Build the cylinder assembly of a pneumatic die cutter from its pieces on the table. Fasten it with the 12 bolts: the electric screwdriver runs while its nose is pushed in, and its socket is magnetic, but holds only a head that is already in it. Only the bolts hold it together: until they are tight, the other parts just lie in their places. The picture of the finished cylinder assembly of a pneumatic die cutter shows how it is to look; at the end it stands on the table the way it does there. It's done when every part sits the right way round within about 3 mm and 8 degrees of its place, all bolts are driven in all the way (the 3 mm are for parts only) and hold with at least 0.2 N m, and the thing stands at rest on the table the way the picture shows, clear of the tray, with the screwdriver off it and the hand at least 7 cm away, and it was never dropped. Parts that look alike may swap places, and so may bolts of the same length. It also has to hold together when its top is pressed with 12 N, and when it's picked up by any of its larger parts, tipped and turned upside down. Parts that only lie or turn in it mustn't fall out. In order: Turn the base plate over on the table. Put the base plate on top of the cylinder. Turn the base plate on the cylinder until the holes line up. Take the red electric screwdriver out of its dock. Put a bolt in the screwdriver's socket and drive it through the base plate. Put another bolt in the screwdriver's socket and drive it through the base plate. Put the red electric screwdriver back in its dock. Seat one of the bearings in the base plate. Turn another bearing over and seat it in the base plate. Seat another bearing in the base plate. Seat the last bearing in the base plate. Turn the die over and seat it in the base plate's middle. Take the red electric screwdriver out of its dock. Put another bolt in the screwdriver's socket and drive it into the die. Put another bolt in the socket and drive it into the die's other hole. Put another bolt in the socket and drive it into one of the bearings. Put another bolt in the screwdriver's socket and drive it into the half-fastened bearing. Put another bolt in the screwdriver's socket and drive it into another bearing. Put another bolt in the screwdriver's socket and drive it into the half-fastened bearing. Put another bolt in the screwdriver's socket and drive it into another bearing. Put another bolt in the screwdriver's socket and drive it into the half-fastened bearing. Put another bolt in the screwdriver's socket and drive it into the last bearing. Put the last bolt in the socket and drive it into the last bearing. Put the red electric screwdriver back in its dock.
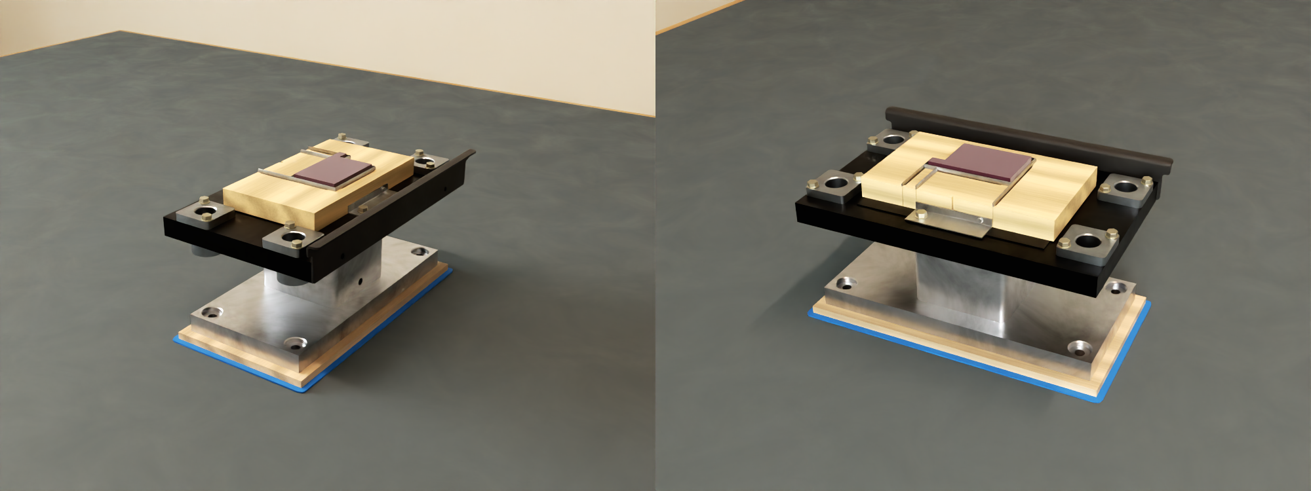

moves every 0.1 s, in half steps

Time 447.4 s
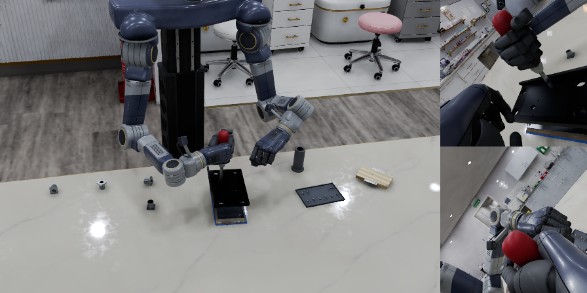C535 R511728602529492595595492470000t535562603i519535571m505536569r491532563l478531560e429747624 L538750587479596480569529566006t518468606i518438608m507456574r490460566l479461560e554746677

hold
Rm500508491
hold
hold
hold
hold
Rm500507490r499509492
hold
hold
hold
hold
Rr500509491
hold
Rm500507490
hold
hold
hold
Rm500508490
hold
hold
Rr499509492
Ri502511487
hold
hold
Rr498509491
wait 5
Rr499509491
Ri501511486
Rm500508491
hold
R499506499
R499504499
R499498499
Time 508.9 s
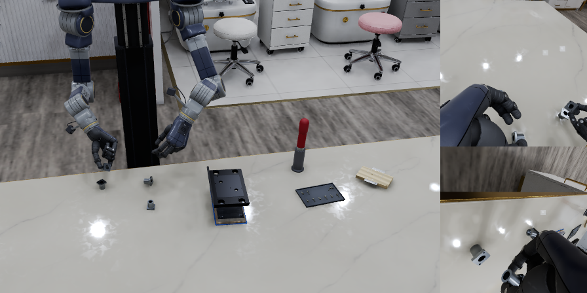C535 R407765605515541410573557538006t515532624i516561626m506545562r490543556l478542551e365749709 L449747608430569519498472596034t515476624i524428625m506428625r490460565l479461559e498736696

R586486519458478514500 L438510460511482523500t500507501l500500501
R566488516465482513500 L445514476508488517500
R542492511475486508500 L455516491504492510500
R527496507484492504500 L463518503
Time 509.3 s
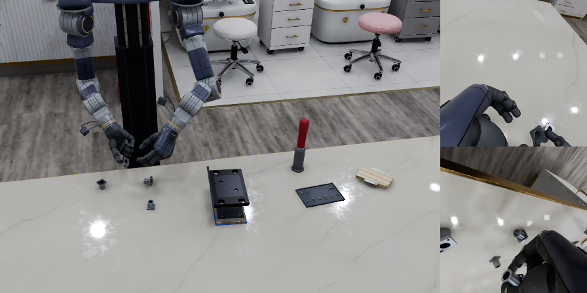C535 R420762607523520405564571531006t515532624i516561626m506545562r490543556l478542551e369749716 L438751603422560517494466594039t515480625i524426625m506426625r490460566l479461560e493736692

R514500506492496503500 L475516508
L482514507
L492508506
R499498501 L497502503
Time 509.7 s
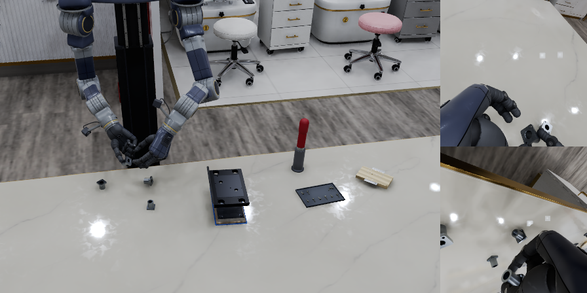C535 R422762608524518405562572530006t515532624i516561626m506545562r490543556l478542551e369749718 L435753604422560517494466594039t515480625i524426625m506426625r490460566l479461560e491737694

hold
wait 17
L499500501
L494504503501500501500
Ri503482494 L487508504503500503500
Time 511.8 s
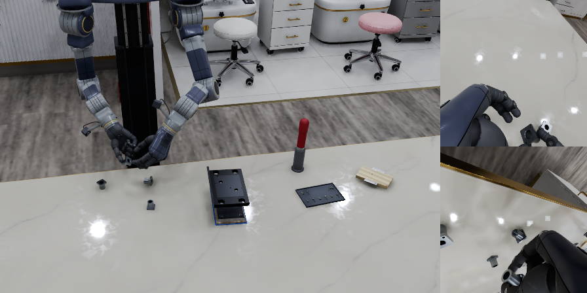C535 R422762608524518405562572530006t515532624i516561626m506545562r490543556l478542551e369749717 L434754604421560517494466594039t515480625i524426625m506426625r490460566l479461560e491737694

L480514506503502506500
Rt502516495 L477520506501502507500
L477520506503500506500
L477516506501500504500
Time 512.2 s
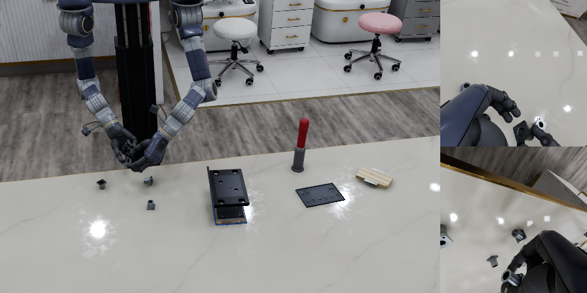C535 R422762608524518405562572530006t515532624i517561626m506545562r490543556l478542551e369749717 L429758605419556519496463593039t515480625i524426625m506426625r490460566l479461560e489738694

L484510504
L492504503
Rt503517495 L496502501
hold
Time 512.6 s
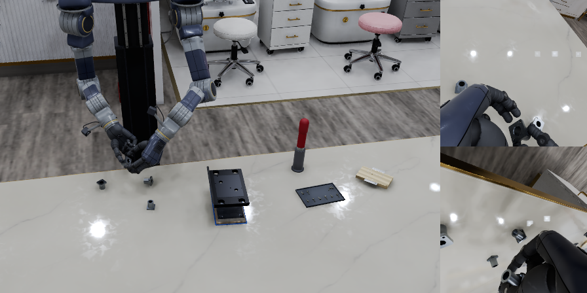C535 R422762608524518405562572530007t516532624i517561626m506545562r490543556l478542551e369749717 L427759605419555519497464593039t515480625i524426625m506426625r490460566l479461560e488738695

L500498503
hold
hold
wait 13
Rt501516495 L499498501500502500500
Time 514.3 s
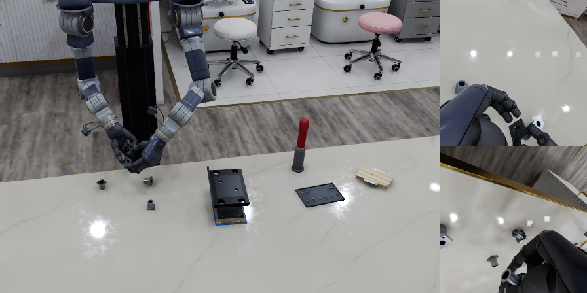C535 R422762608524518405562572530007t516532624i517561626m506545562r490543556l478542551e369749717 L427759605419555519497464593039t515480625i524426625m506426625r490460566l479461560e488738695

Ri502482493
L497498500
hold
L497498503501502499500
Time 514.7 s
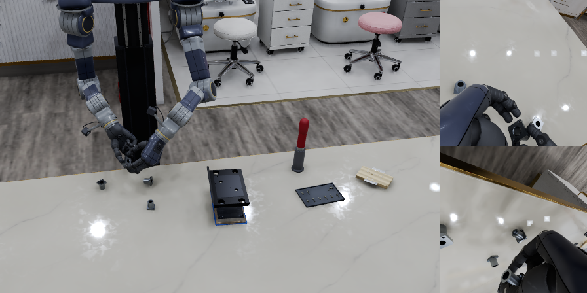C535 R422762608524518405562572530007t516531624i516561626m506545562r490543556l478542551e369749717 L427759605419555520498463593039t515480625i524426625m506426625r490460566l479461560e488738694

Ri503483494 L499500504t500496500i500502500m500502500
Lt500493500i500505500m500505500
Rt501517495
Lt500495500i500505500m500505500
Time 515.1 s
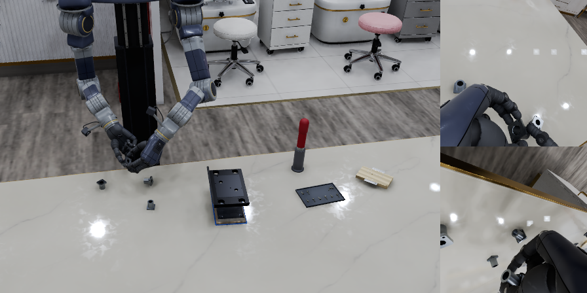C535 R422762608524518405562572530007t516531624i517561626m506545562r490543556l478542551e369749717 L427759605419556521498463593028t515474625i524431625m506431625r490460566l479461560e488738694

Lt500496500i500505500m500505500
Lt500496500i500505500m500505500
Rt502517494 Lt500500499i500501500m500501500
Lt500494498i499502499m500502499l500500499
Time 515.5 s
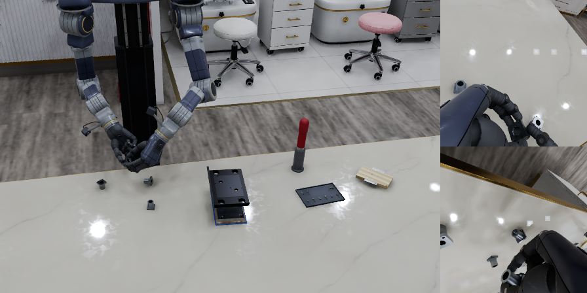C535 R422762608524518405562572530007t516531624i517561626m506545562r490543556l478542551e369749717 L427759605419556521498463593025t515473624i524433626m506433626r490460566l479461560e488738694

Lt501487496i499505498m500505497r500500497l501500497
Lt501482495i499508498m500508497
Rt502517495 Lt501484496i499508498r500500497l501499497
Lr500500497l501499497
hold
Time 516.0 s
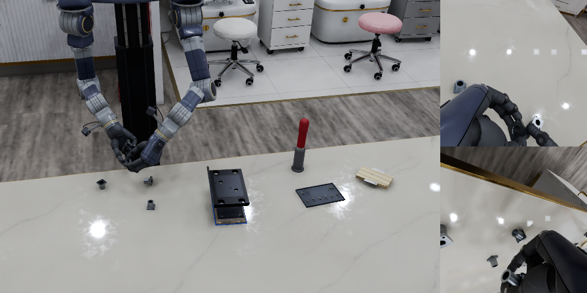C535 R422762608524518405562572530007t516531624i517561626m506545562r490543556l478542551e369749717 L427759605419556521498463593022t515470624i524434625m507433625r490460561l479460555e488738694

Lr500500497l500500498
Lr500499497l500500498
Ll500500498
Lr500499498l500499498
Lr500499498
hold
Rt503517494 Lr499499499l500499499
Lt502485496m499508497r499499499
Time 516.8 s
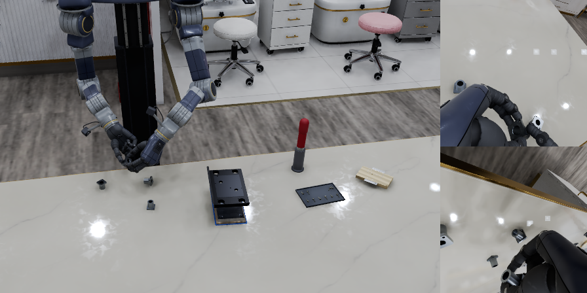C535 R422762608524518405562572530007t516531624i517561626m506545562r490543556l478542551e369749717 L427759605419556521498463593022t515470624i524434625m507433625r490458557l479459551e488738694

hold
Rt502517495 Lr500499499
hold
hold
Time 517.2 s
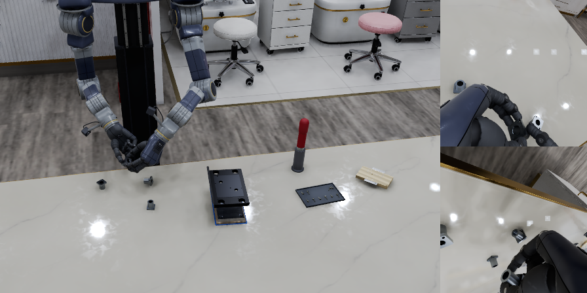C535 R422762608524518405562572530007t516531624i517561626m506545562r490543556l478542551e369749717 L427759605419556521498463593022t515470624i524433625m506433625r490457556l478458551e488738694

hold
Lt501485495
hold
hold
hold
Lt501486496
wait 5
Rt501510497i500489496
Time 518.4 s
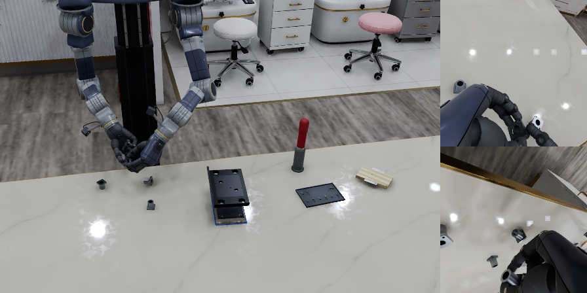C535 R422762608524518405562572530007t516531624i517561626m506545562r490543556l478542551e369749717 L427759605419556521498463593022t515470624i524433625m506433625r490457556l478458551e488738694

Rt500502500i500498500
Rt500499500i500501500 Lt500486496
Rt500497500i501502500
Rt500496500i500503500
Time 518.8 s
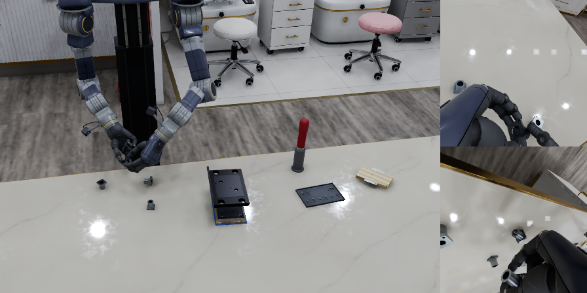C535 R422762608524518405562572530010t516529625i517564626m506545562r490543556l478542551e369749717 L427759605419556521498463593022t515470624i524434625m506433625r490457556l478458551e488738694

Rt500494500i500506500m500499502r500499501l500499501
Rt500496500i499506499m500499506r500499502
Ri499504499m500498507r500498506l501498505
Rt499499500m500499507r500499504l501499504
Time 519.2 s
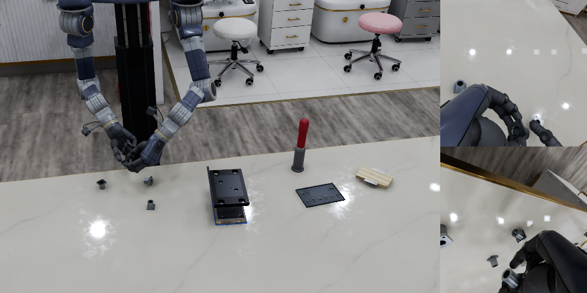C535 R422762608524518405562572530017t516525625i516570625m506543569r490541560l478540554e369749717 L427759605419556521498463593022t515470624i524434625m506433625r490457556l478458551e488738694

Ri499500500m500500506l501498504
Rm500500502r500498503l501498503 Lt502486496
Rm500500502r500498503l500499503
R499500504m500501502r500499503l500500502 L501496501
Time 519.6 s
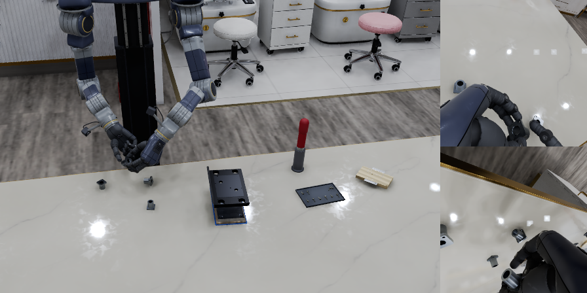C535 R422762608524518405562572530017t515524625i515570625m506543573r490539564l479538558e369749717 L427759605419556521498463593022t515470624i524434625m506433625r490457556l478458551e488738694

R494502506m500501502 L506494500
R490502510r500501501l500501501 L514492500499498499500
R484504518r500501501 L528488500501492496500
R479506524501502499500r500501501e527492535 L547486499506484492500
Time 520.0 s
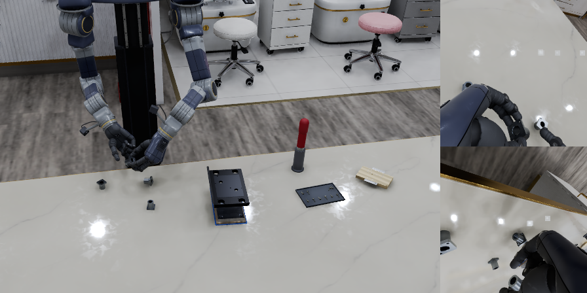C535 R419763610524518405563572530018t515524625i515570625m506544574r490540565l479539559e371748721 L431757604420557518493462592022t515470624i524434625m506433625r490457556l478458551e489738694

R476506527503504497500 L568484500509472486500
R473504527508508494500r500500501 L581484502510464479500
R470496521514514489500 L581486502511458477500t501486496e520498509
R467488515521522482500 L581490502514456475500
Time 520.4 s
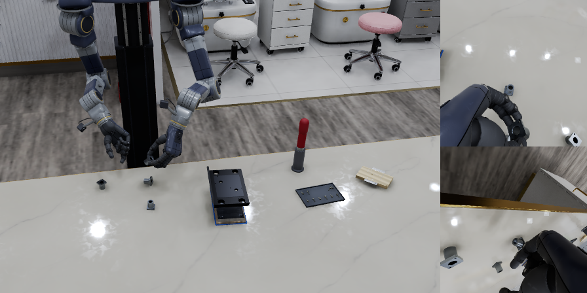C535 R413764615518525405570565530018t515524625i515570625m506544574r490540566l479539559e377746729 L449755604427568501462458583022t515470624i524434625m506433625r490457556l478458551e492738697

R463484511530528476500 L586494504516452473500
R462482507533532473500 L589494504514452472500
R463480506533534473500 L586492502514454472500
R463478506535534473500 L586490499514454475500
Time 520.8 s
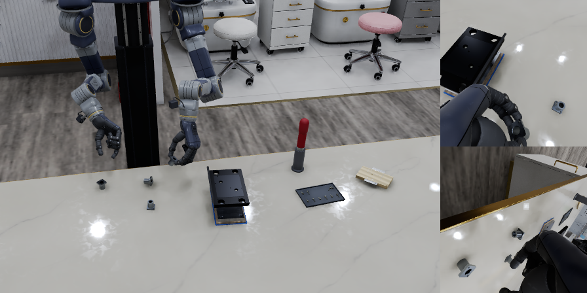C535 R404760617502546411587542524018t515524625i515570625m506544574r490540566l479539559e378747727 L469754603444582486429462559022t515470624i524434625m506433625r490457556l478458551e495737696

R462478504535536473500 L591490503516452473500i499509498
R460480503535536470500 L593490503514450472500
R460478503535536470500 L589490502514452472500e516472468
R460478503535536470500 L588490500516454473500
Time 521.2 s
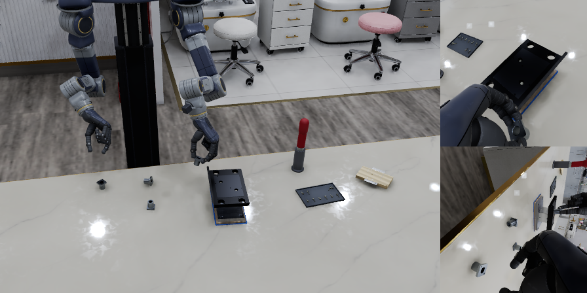C535 R396757618493568427598518507018t515524625i515570625m506544574r490540566l479539559e373749719 L490753603468593479407474525022t515470624i524434625m506434625r490457556l478458551e497733691

R459478504534534472500 L592490499518456473500
R459478504533534473500 L593492497521460473500
R458478503534534472500 L591492495523468475500
R458478503535536470500 L582498495524476479500
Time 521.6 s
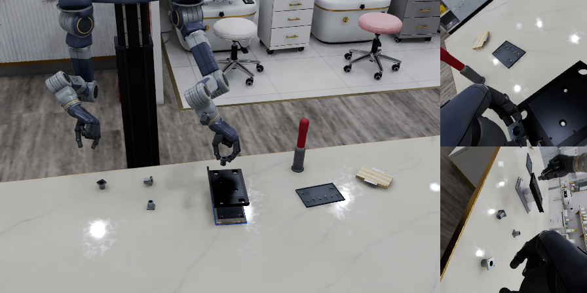C535 R386753619494586449599497483018t515524625i515570625m506544574r490540566l479539559e367749711 L511752602491599489401491495022t515470624i524434625m506434625r490457556l478458551e500724681

R459480504535534473500 L568508494523482483500
R460482506534534475500 L550514496518488487500
R458480506534534472500e460494472 L525518497510494493500
R458480506534534472500 L508518500504498496500
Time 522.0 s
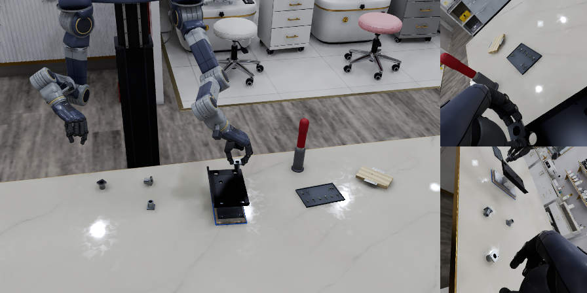C535 R378749621503596474589485456018t515524625i515570625m506544574r490540566l479539559e359749704 L520756601499600501401499486022t515470624i524434625m506434625r490457556l478458551e500717675

R460484506530530476500 L503514503
R470486504523524480500 L500508503
R479490501517516486500
R487494501510510493500
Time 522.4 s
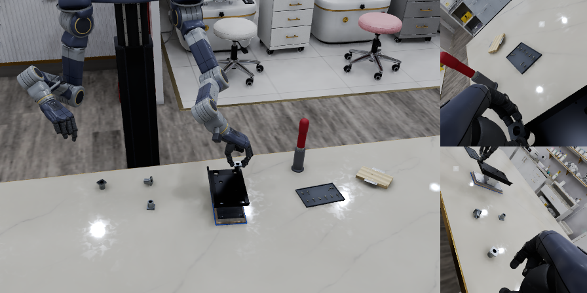C535 R372747622514598488578482440018t515524625i515570625m506544574r490540566l479539559e354747700 L520757601500600501401500487022t515470624i524434625m506434625r490457556l478458551e499717675

hold
hold
R500498503500500500500
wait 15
Li499509497
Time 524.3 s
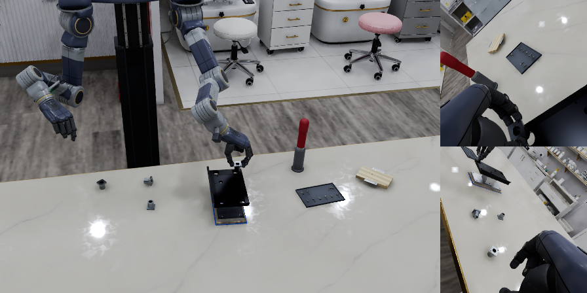C535 R372746622514598489577482439018t515524625i515570625m506544574r490540566l479539559e354747700 L520757601500600501401500487022t515470624i524434625m506434625r490457556l478458551e499717675

hold
hold
Li499508498
hold
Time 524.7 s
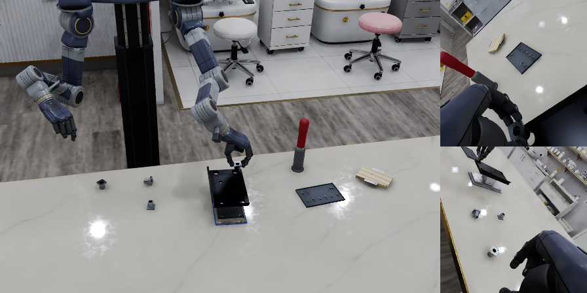C535 R372746622514598489577482439018t515524625i515570625m506544574r490540566l479539559e354747700 L520757601500600501401500487022t515471624i524434625m506434625r490457556l478458551e499717675

hold
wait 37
Li499509497
hold
hold
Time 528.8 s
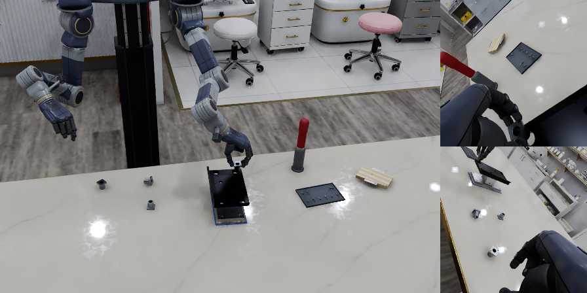C535 R372746622514598489577482439018t515524625i515570625m506544574r490540566l479539559e354747700 L520757601500600501401500487022t515471624i524435625m506434625r490457556l478458551e499717675

hold
hold
hold
Lt502485496
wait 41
L500498503499500501500
